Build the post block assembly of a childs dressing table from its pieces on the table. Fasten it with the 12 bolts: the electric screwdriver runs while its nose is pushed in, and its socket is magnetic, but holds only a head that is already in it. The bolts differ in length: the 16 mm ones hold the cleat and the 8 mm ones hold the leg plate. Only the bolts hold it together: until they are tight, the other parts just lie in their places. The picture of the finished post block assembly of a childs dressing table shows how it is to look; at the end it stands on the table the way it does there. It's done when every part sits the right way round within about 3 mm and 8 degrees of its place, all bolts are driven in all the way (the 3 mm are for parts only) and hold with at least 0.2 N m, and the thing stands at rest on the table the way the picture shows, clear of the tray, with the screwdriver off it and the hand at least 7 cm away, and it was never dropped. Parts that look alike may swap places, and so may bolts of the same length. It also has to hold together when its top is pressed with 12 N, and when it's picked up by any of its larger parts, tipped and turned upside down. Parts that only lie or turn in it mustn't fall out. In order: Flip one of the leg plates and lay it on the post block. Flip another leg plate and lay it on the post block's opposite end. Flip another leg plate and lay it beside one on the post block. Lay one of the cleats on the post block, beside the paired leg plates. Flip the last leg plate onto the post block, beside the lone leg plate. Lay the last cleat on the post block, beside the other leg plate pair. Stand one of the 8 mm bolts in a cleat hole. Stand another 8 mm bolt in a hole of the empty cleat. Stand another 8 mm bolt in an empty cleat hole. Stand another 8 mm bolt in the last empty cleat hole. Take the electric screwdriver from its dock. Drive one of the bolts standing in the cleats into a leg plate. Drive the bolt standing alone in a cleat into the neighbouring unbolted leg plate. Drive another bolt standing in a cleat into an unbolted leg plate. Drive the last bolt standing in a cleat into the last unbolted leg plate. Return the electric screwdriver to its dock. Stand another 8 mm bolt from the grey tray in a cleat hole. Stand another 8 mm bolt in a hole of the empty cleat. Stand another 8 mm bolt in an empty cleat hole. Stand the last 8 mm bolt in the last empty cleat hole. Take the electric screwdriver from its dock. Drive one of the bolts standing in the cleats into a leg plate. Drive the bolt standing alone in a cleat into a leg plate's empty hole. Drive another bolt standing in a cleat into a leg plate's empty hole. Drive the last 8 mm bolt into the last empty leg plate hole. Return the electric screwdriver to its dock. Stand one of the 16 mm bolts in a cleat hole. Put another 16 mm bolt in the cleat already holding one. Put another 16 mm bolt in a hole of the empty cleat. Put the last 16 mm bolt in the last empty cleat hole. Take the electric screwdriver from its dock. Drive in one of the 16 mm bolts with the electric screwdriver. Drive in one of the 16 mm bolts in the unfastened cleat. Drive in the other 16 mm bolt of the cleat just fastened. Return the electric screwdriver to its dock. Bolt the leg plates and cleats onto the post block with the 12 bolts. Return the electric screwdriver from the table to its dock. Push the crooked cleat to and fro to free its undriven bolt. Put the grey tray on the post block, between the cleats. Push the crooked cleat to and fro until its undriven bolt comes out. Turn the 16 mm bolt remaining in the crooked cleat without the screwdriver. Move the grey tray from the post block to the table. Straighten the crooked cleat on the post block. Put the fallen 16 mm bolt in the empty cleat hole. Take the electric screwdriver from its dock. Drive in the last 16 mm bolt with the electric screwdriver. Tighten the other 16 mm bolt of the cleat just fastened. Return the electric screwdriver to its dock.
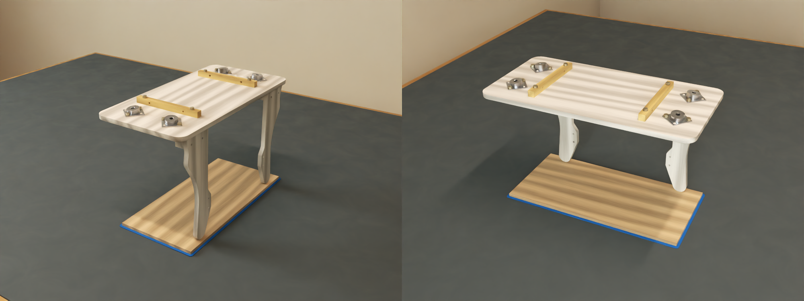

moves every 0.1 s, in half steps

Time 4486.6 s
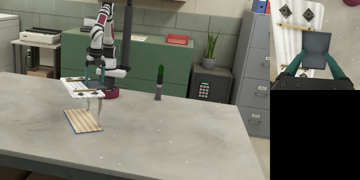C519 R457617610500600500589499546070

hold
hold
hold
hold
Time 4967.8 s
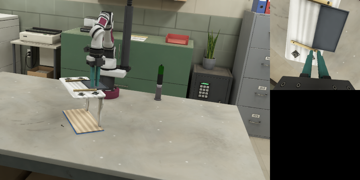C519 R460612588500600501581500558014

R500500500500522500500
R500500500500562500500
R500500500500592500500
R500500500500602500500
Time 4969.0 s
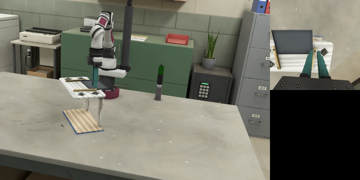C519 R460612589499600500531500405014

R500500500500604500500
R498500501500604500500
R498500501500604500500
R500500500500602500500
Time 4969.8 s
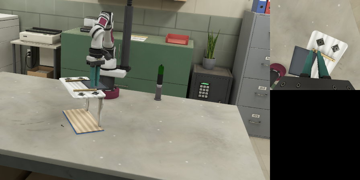C519 R460612588499600500427499431014

hold
hold
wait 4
R500504500
R502508499
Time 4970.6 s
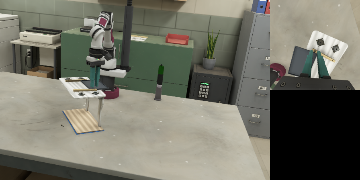C519 R460613588499600500428499431014

R502512499
R502514499
R500512500
R500508500
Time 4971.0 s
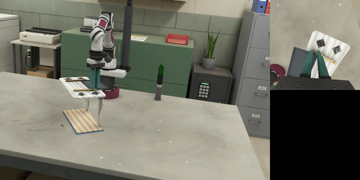C519 R460615588499600500428499431014

hold
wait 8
R499500498
R497500500
hold
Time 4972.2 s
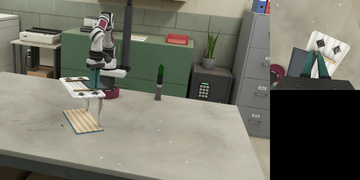C519 R460616588499600500428499431014

hold
hold
hold
R500502500
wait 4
R500500500500500500486
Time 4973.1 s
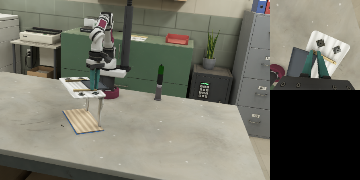C519 R460616588499600500428499431014

hold
hold
hold
hold
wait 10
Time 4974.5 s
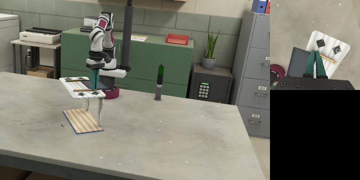C519 R460616588499600500428500431005

R497500500498496501500
R499500498498462501500
R499500498500422500500
R499500498500400500500
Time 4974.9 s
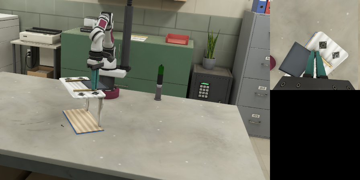C519 R460616588499600500457500410005

R499500498498394501500
R499500498498392501500
R499500498500394500500
R497500500500394500500
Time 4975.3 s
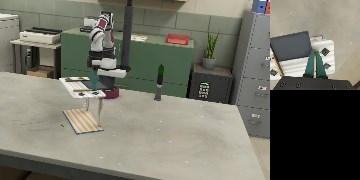C519 R460616589500600500531500405005

R497502500498394501500
R499502498498394501500
R499502498500394503500
R499502498501394502500
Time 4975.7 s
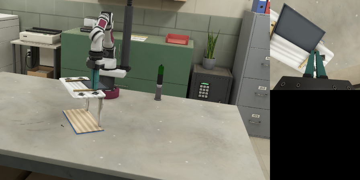C519 R460616589500600500583500445005

R499502498500398500500
R499502498498432501500
R499502498498472501500
hold
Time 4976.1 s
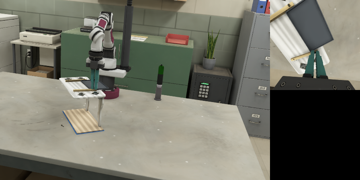C519 R460616589500600500600500491005

R499502498500498500500
hold
hold
hold
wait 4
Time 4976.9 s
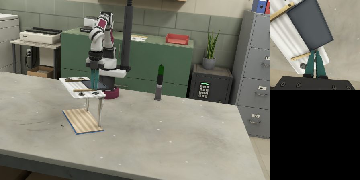C519 R460616589500600500600500491005

R499502498498470501500
R499502498498428501500
R499502498500402500500
R499502498500396500500
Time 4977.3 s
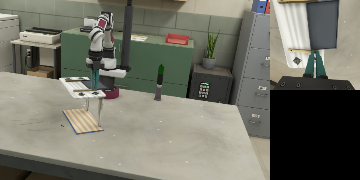C519 R460616588501600501591499541005

R499502498498394501500
R499502498500394503500
R500502500500394503500
R500502500498394501500
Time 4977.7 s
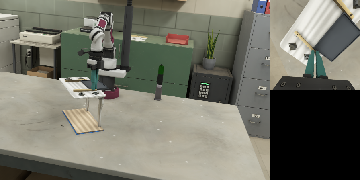C519 R460616588499600501537500593005

R500502500500394500500
R499502498500394500500
R499502498500396500500
R499502498500396500500
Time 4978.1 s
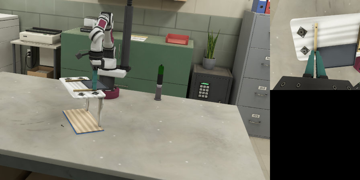C519 R460616588499600501463499593005

R499502498498426501500
R500502500498466501500
hold
hold
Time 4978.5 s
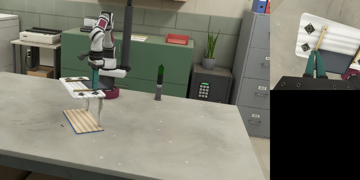C519 R460616588499600501441499581005

hold
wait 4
R499502498500502500514
R499502498500502500509
R500502500
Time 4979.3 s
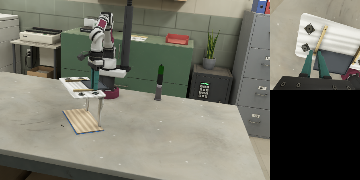C519 R460616588499600501441499581019

hold
hold
hold
hold
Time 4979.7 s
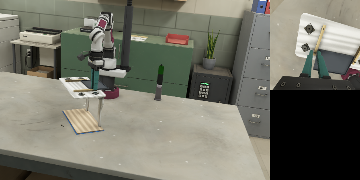C519 R460616588499600501442499581014

hold
hold
hold
hold
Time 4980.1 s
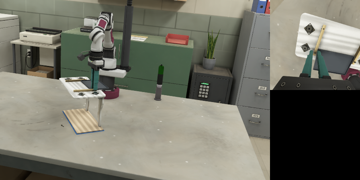C519 R460616588499600501442499581014

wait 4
R500500500500504500500
R500500500500538500500
R500500500500578500500
R500500500500600500500
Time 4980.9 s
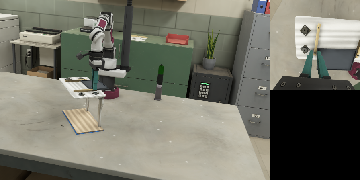C519 R460616588499600501466499594014

R500500500500604500500
R500500500500604500500
R500500500500604500500
R500502500500606500500
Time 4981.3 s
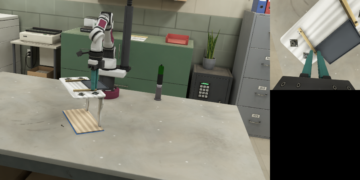C519 R460616588499600501531500595014

R500500500500606500500
R500500500500604500500
R500500500500604500500
R500500500500606500500
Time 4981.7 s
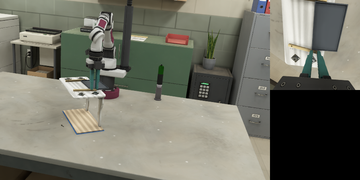C519 R460616588500600500592500539014

R500500500500600500500
R500502500500566500500
R500500500500526500500
hold
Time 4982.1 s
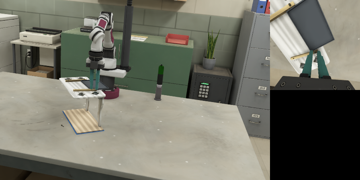C519 R460616588500600500600501491014

R500500500500500500500
hold
hold
hold
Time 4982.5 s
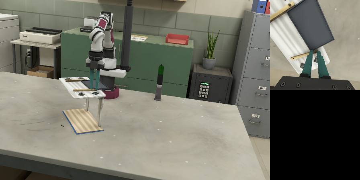C519 R460616588499600500600501491014

hold
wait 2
R500500500500508500500
R500500500500542500500
R500500500500580500500
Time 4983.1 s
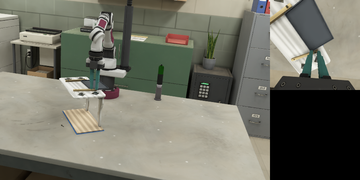C519 R460616588499600500598501479014

R500500500500600500500
R500502500500604500500
R500500500499606498500
R500500500499604498500
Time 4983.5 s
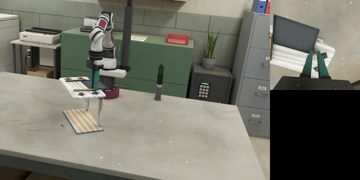C519 R460616589499600500566501424014

R500500500500606500500
R500500500500606500500
R500500500500604500500
R499500498500604500500
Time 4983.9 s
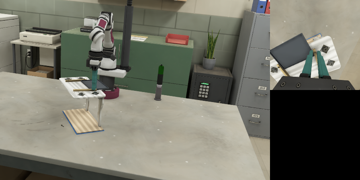C519 R460616588499600500485500401014

R499500498500604500500
R500500500498598501500
R500500500498562501500
R502500499500524500500
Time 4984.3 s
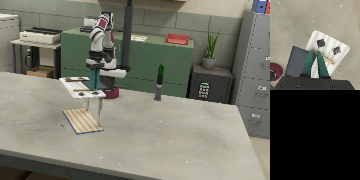C519 R460616588499600500429499429014

hold
R500500500
hold
hold
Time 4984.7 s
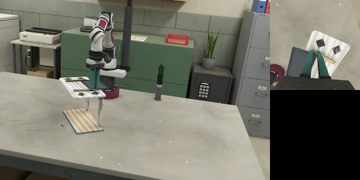C519 R460616588499600500428499431014

hold
hold
R500500500500500500486
hold
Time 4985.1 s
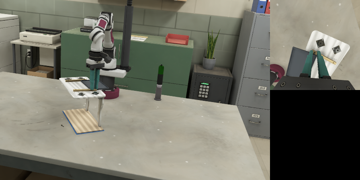C519 R460616588499600500428499431014

hold
hold
hold
hold
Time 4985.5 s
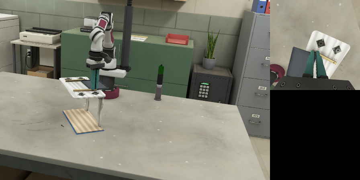C519 R460616588499600500428499431006

hold
hold
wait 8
R499500498500482500500
R499500498500442500500
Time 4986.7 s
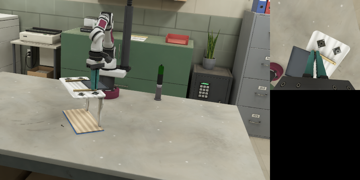C519 R460616588499600500431500428006

R499500498498408501500
R499500498498396501500
R499500498500394500500
R499500498500394500500
